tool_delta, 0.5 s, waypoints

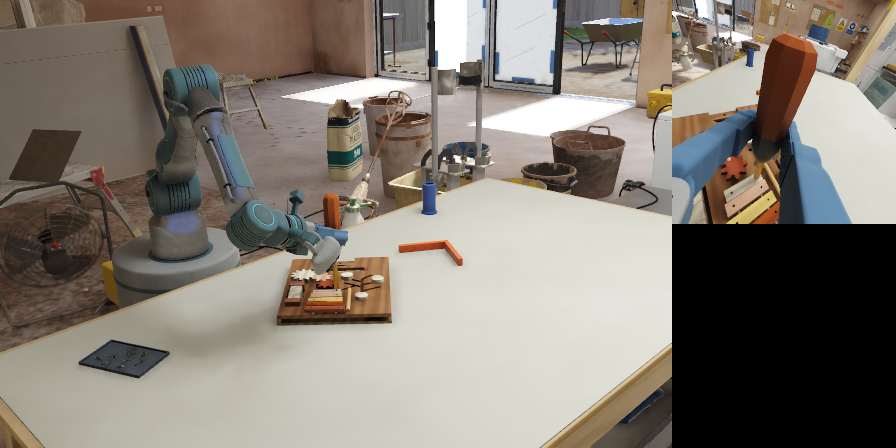R -18 549 1453, 66 37 65, 70 0 -71, 33. Base. Camera 713, -2 34 94, 100 5 0

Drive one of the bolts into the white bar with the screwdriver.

R497500501500500500486
